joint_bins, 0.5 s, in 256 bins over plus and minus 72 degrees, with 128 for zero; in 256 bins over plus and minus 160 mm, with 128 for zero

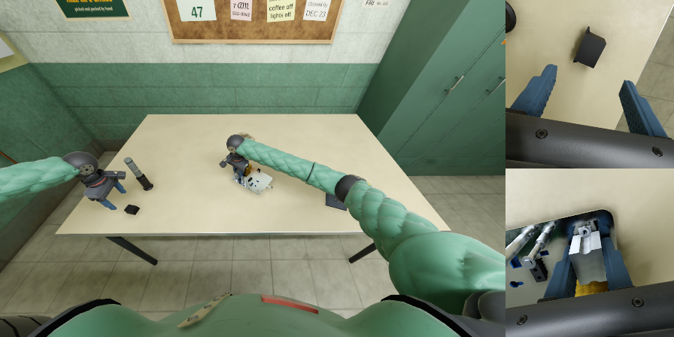R joints 52 18 -70 92 54 -96 103, 734 72 27, 0 1 -100, 60 80 1, 27. L joints 94 90 -117 120 78 -70 -57, 530 567 110, 0 0 -100, -100 0 0, 70. Torso joints 726. Base. Head -1 47. Camera 141 5 724, 67 -1 -74, -1 -100 0

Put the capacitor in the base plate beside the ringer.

128 128 128 128 128 129 128 97 128 128 128 128 128 128 128 162 128 128 128 128 128 128
